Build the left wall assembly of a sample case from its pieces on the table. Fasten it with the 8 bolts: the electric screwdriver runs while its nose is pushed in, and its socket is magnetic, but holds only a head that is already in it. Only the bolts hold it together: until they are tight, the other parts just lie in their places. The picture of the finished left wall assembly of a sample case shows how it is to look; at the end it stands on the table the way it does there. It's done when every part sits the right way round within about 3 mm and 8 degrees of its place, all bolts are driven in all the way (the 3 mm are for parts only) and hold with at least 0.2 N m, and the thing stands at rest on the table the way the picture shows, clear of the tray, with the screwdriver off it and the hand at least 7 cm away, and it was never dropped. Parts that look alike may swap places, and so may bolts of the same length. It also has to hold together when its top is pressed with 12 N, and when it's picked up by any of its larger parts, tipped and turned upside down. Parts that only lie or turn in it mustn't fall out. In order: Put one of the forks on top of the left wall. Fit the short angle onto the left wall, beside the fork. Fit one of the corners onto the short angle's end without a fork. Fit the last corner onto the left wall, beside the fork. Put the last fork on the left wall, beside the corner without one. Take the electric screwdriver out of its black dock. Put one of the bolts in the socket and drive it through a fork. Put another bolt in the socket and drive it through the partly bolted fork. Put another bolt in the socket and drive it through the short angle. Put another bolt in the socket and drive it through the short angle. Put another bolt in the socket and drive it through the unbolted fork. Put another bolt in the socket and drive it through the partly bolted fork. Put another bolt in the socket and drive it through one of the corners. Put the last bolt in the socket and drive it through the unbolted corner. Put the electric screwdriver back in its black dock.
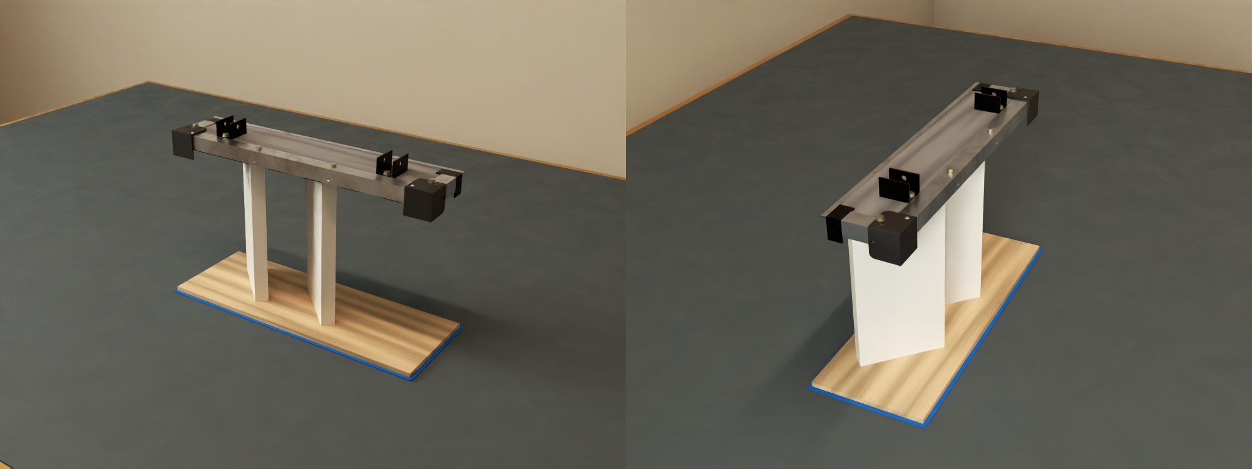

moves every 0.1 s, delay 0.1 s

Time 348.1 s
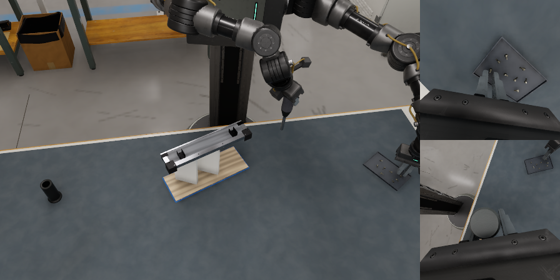C552 R567704454540586531563499423037e484636469 L678773427500600501409500542010e657675479

L500507500
L500507501
L499508501
L500507501
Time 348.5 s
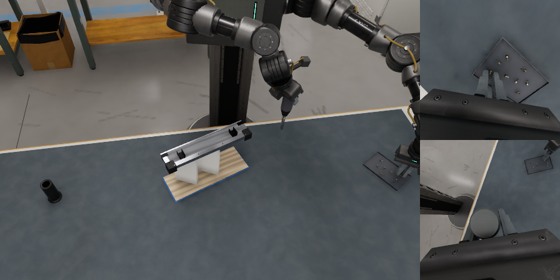C552 R566703455540586531563499423037e484636469 L678774427501600500409501542010e656676478

L500506501
hold
L500505501500500500500
hold
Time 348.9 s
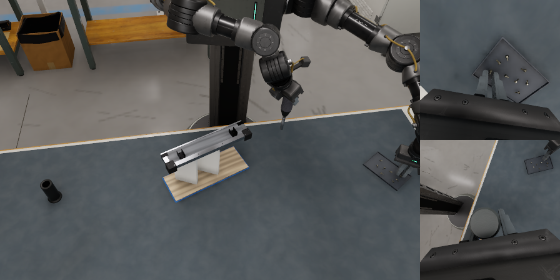C552 R566704455540586531563499423037e484636469 L678774427500600500409500542010e656676478

hold
hold
hold
Le498507500
hold
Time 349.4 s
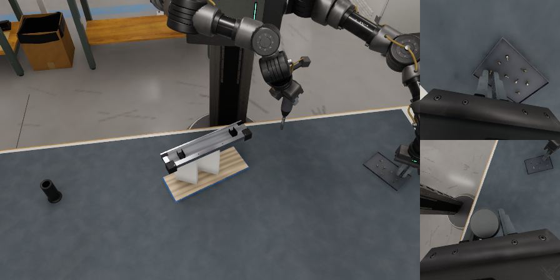C552 R566703455540586531563499423037e484636469 L678774427500600500409501542010e656676478

L500505501500500500497
hold
hold
hold
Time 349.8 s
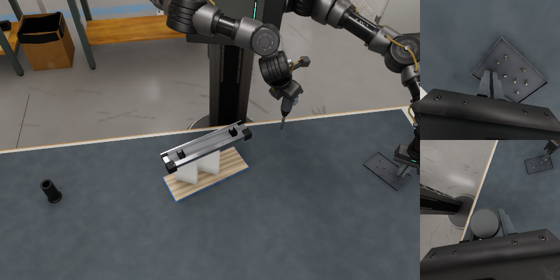C552 R566703455540586531563499423037e484636469 L678774427500600500409500542004e656677479

L502505500500500500495
hold
hold
hold
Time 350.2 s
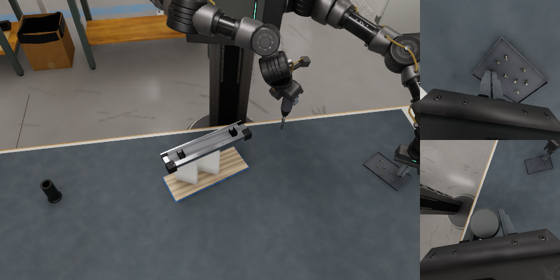C552 R566703455540586531563499422037e484636469 L678774427500600500409500542001e656677478

L501505500
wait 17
L501504500
L500498500
L499490500
L493485501500502503500
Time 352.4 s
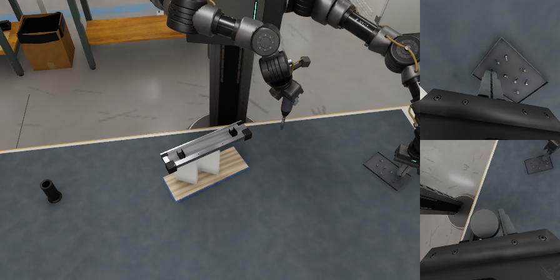C552 R566704454540586531563499423037e484636469 L678774427500600500409500542002e656677479

L484484503500506506500
R498498501500500500500 L472489504499510509500
L463494504499514513500
L453498506499518518500
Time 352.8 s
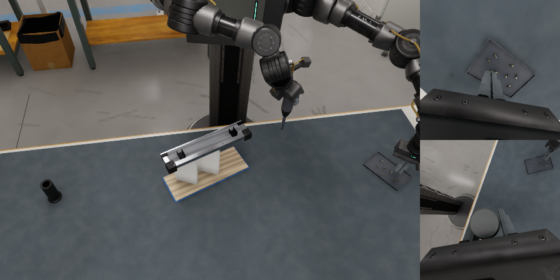C552 R566703454540586531563499423037e484636469 L672769428493600499413495549002e659673482

L446498507499521521500
L441496509497522523500
L439493510496521524500
L439491511494519526500
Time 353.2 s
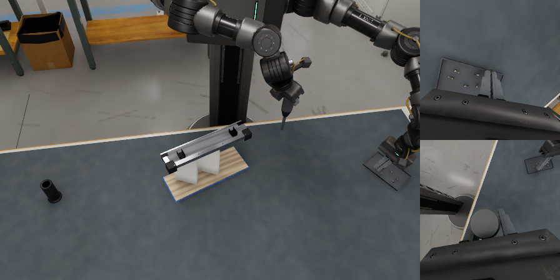C552 R567704454539586531563499423037e484636469 L651768430467594503434475571002e661673483

L439489511493517528500
L441488512493514530500
L441486513492512531500
L441486514491511530500
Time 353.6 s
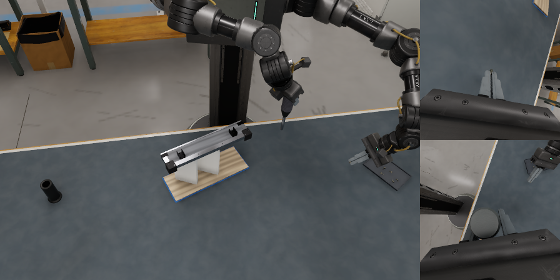C552 R567704454539586531563499423037e484635469 L627764434436577506465464586002e663677486

L442485515491511529500
L442486515490511528500
L444486515490512527500
L445486516490513526500
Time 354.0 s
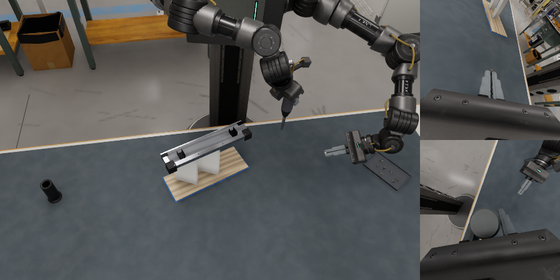C552 R567704454539586531563499423037e484636469 L604758440412547511494467594002e663685489

L447485517490513524500
L448485517489513523500
L450485517489513522500
L455488516491512519500
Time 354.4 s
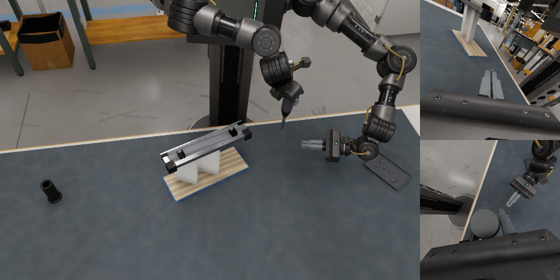C552 R567704454539586531563499423037e484636469 L582752446404518523521484597002e658694487

L462490514493509514500
L470492512496505509500
L478493509
L488497505
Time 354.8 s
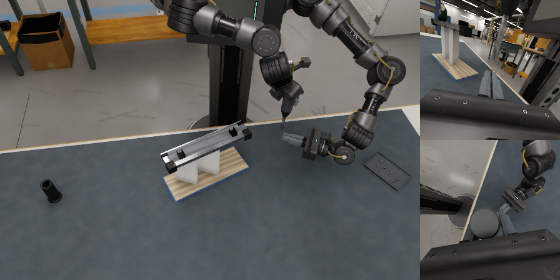C552 R566704454539586531563499423037e484636469 L566748452406501535535500594002e651700482

hold
hold
hold
L500499500
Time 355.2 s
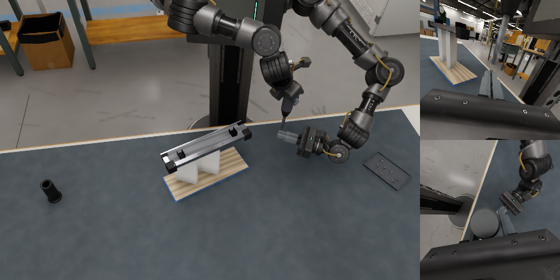C552 R567704454539586531563499423037e484636469 L562747453406500535535500594002e651701483

hold
hold
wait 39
L500500501500500500509
L500496500
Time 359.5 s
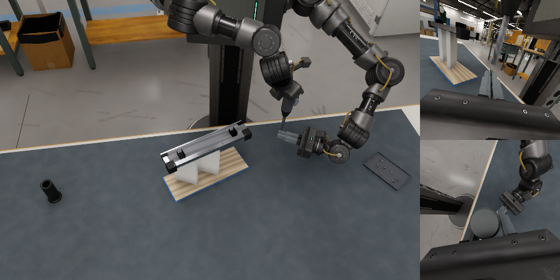C552 R567704454539586531563499423037e484636469 L563747453406500535535500594002e651701483

L501492500500501500500
L501490499
L500491500
L500493500
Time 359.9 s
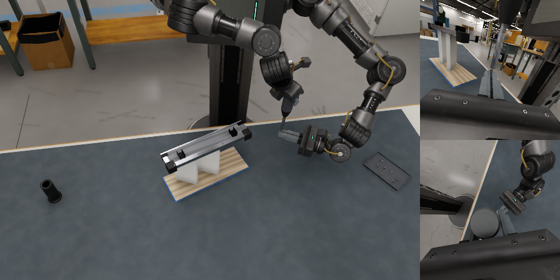C552 R567704454539586531563499423037e484636469 L563744453407500536536500593002e652700483

L500494501
L500495500
L500495500
L501496500500500501509
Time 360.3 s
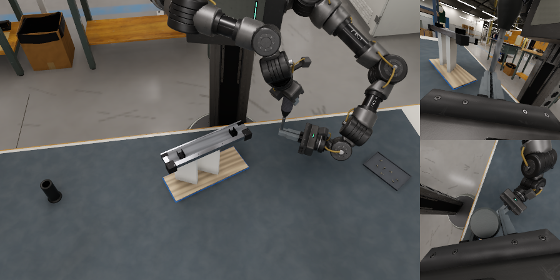C552 R567703454539586531563499423037e484635469 L563743453407500536536500593003e653699483

L501497500
hold
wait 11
L500497500
L501496500
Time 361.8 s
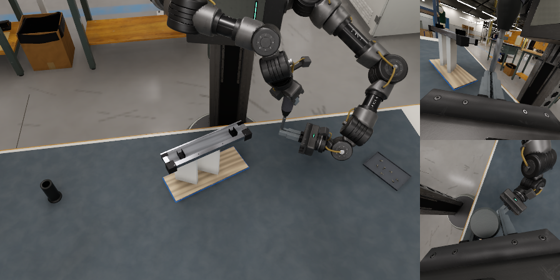C552 R567703454540586531563499423037e484635469 L563742453407500536536500593003e653699483

L501496500500500500500
L501496500
L501497499
R500502501
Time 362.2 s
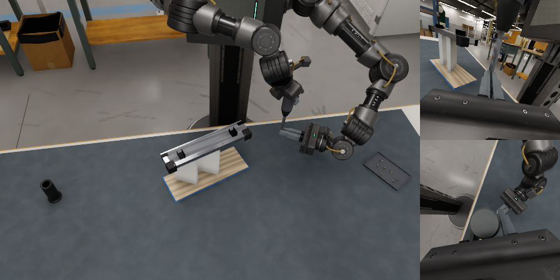C552 R567703454540586531563499423037e484635469 L564741453407501536536500593003e653698483

L501498500
hold
hold
L500498500
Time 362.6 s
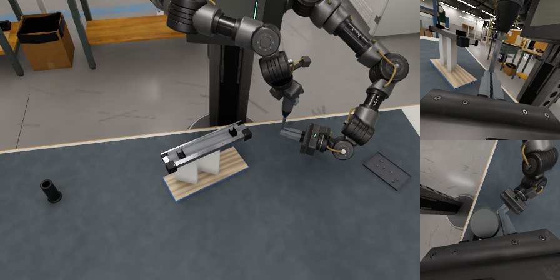C552 R567703454540586531563498423037e483635469 L564741452407501536536500593003e653698483

L500499500
L500498500
L500498500
hold
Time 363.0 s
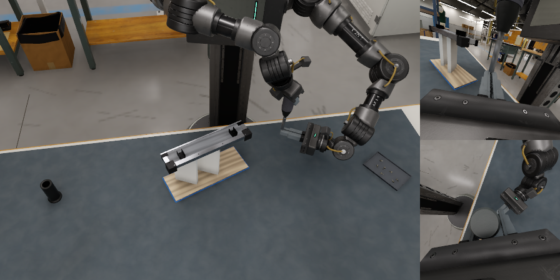C552 R567703454540586531563498423037e483635469 L564741452407501536536500593003e653698483

hold
hold
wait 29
L500499500500500501514
L500499500500500501507
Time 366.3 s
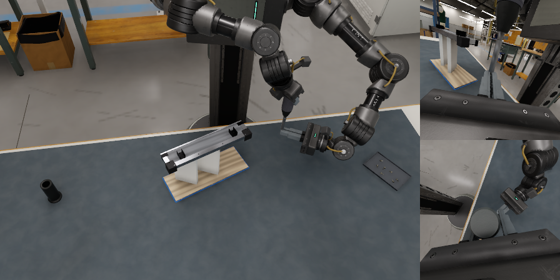C552 R567703454540586531563498423037e483635469 L564741452407501536536500593003e653698483

L500500500
hold
L500500501
L500500501
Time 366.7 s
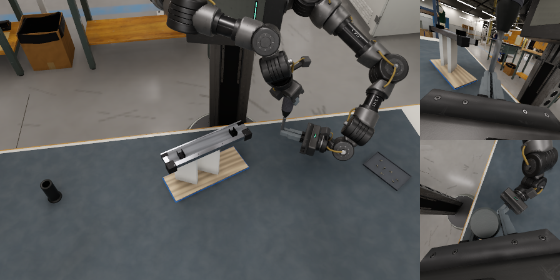C552 R567703454540586531563498423037e483635469 L564742452407500536536500593003e653698483

R499498501 L502502500
R499490500 L506507497
R497483499 L511511495501500500500
R491481496500502500500 L517508493502499499500
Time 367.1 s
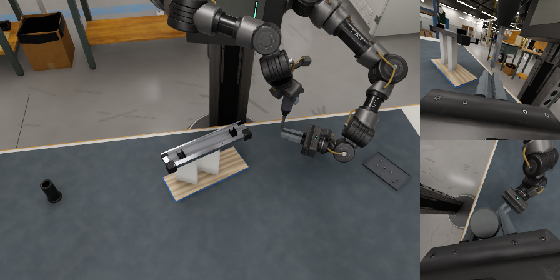C552 R566701454539586531563500423037e484635470 L566744451407500536536500593009e653698483

R483483493500503499500 L518504492504498498500
R474484490500504499500 L514501493509496496500
R466482487500506499500 L509500493514494494500
R460480484500507500500 L505500493519491491500
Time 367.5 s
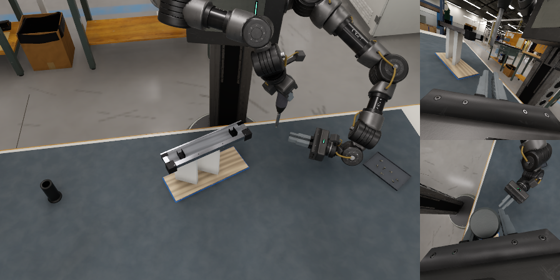C552 R559695451541586529559499420037e477631469 L573745448405500532532491594009e653698483

R458479483500507500500e462486503 L503501492523489489500
R456480483500507500500 L504502491527487488500
R457480484501507500500 L505502491529487487500
R458481484501507499500 L506502490530486487500
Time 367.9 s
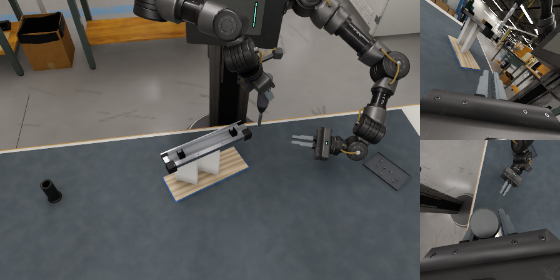C552 R541687444544586525551499414037e462626470 L574746445402507518513455588009e658701490

R463483485501506499500 L505502490530486487500
R468487488500505500500 L505503491530486486500
R476492491500504500500 L506503492530486486500
R483499494500503500500 L508503492530485487500
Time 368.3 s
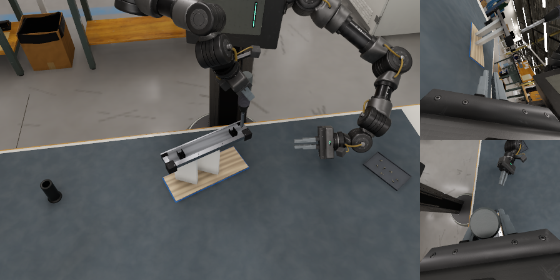C552 R527681438547586522543499410037e450623471 L576747441402521505486422561009e662701496

R490505496500502500500 L508503493530485487500
R495511498 L508502493530485487500
R498512499 L509502493530485487500
R500507501 L510502494530484487500
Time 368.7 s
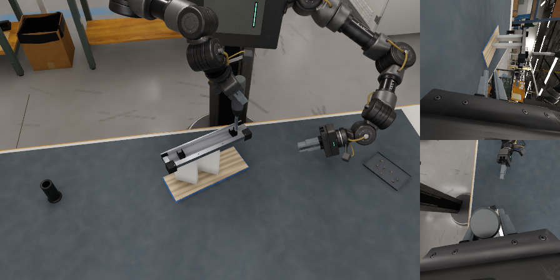C552 R523684436547586521541499409037e446624471 L580748438408538497462409519009e665698499

L511501495530484488500
R500498501 L512501496529484488500
L514501497529483487500
L515500497529483487500
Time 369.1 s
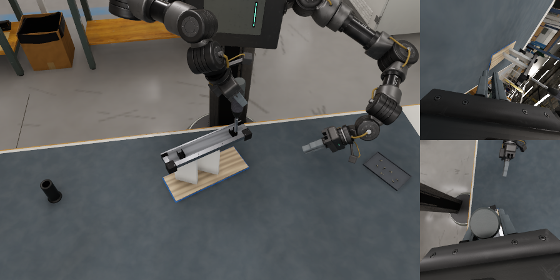C552 R523686436547586521541499409037e445625471 L585749436417555496448419471009e665695497

L516499498529482488500
L516499498528482488500
L517499499528482487500
L518498500528481487500e492484482
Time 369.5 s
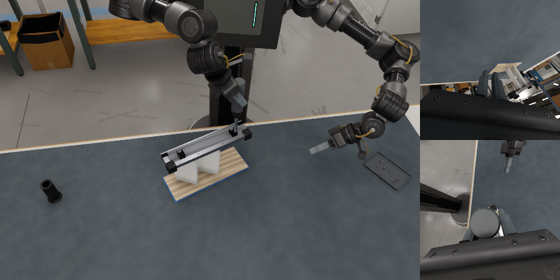C552 R523686436547586521541499409037e445625471 L591749435428569502450449430009e663692492

L519499500527480487500e494477483
L521499500526480488500e495474483
L523499501526479488500e494476485
L525500500525477487500e495476487
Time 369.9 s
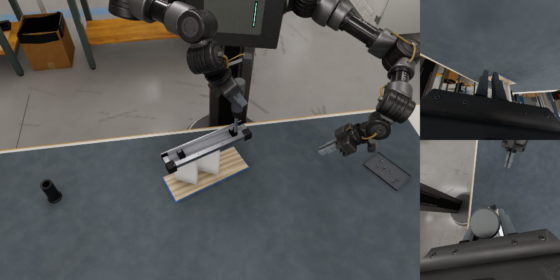C552 R523686436547586521541499409037e445625470 L600749435438578511468489406009e661684486

Re500497501 L527501500522475487500e496477490
L530503500520474487500e498479495
L532503499518472486500e499479497
L534508499516471485500e501483500
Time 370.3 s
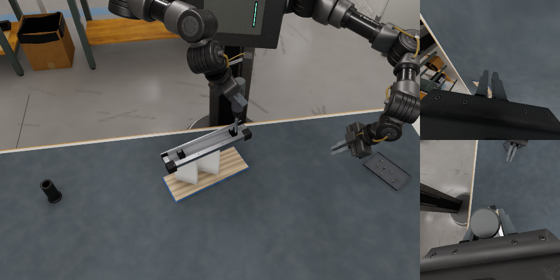C552 R523685436547586521541499409037e445625471 L611750434448584516505522403009e659674482

L537509497512470485500
L540511497509470485500
L542511498507469484500
L543513498504469483500
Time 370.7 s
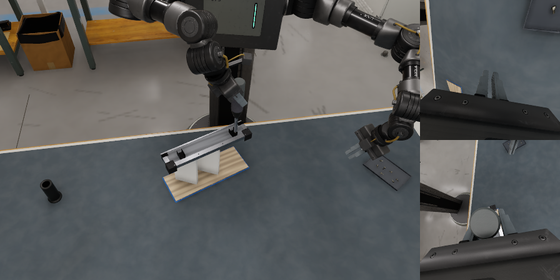C552 R523686436547586521541499409037e445625471 L627753433460591511550532419009e661671483

L544514499502469482500e509499513
L543514498501470482500
L541513498501471482500
L538513500501473484500
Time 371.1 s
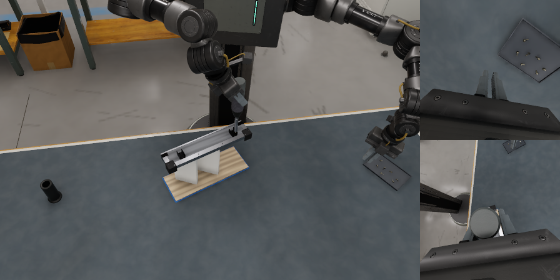C552 R523686436547586521541499409037e445624470 L645759433481598502585517450009e664670488

L533511500500478487500
L525512500500484490500
L517515500500489493500
L508517500500494496500
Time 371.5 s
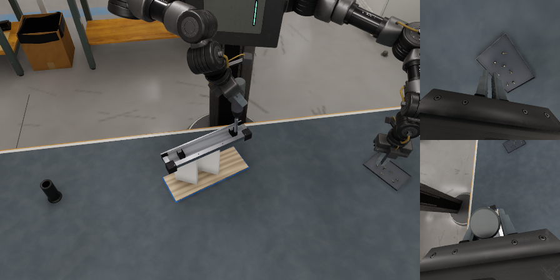C552 R523686436547586521541499409037e445625470 L657764433498600500597502477009e665672489

L502516500
hold
hold
hold
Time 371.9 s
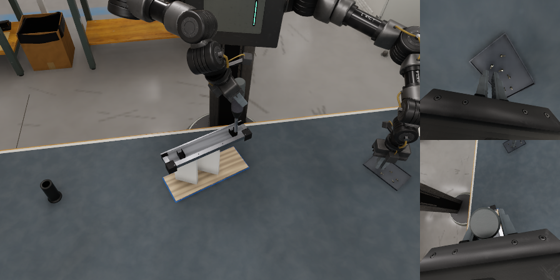C552 R523686436547586521541499409037e445624470 L658770432500600500598500481009e664675488

hold
L500500500
hold
hold
hold
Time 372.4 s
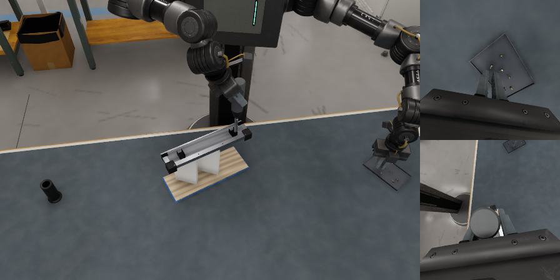C552 R523686436547586521541499409037e445624470 L658770432500600500598500481009e664675488

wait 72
R499500501 L500501501500503500500
R498502501 L500502503500507500500
R498504501 L499504504501510500500
R498505500 L500504504501510500500
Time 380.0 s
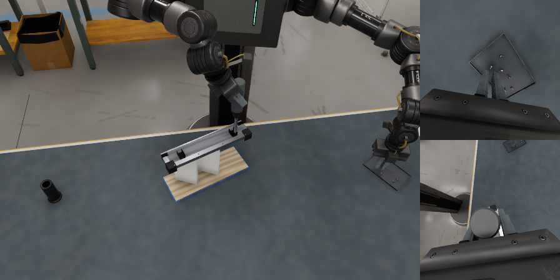C552 R523686436547586521541499409037e444625470 L658770433500600500597500476009e664675488

R499506500 L500504502500507500500
R499506500 L500504502
R500505500 L500505501
R500503499 L500505500
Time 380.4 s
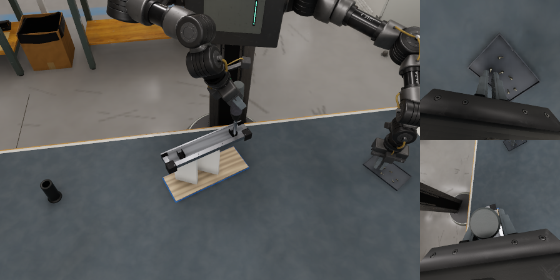C552 R523689436547586521541499409037e444627469 L658772434500600500594500467009e664676488

R501502500 L499504500
R501502501 L500505500
R500501502 L500504500
R498501502 L500503500
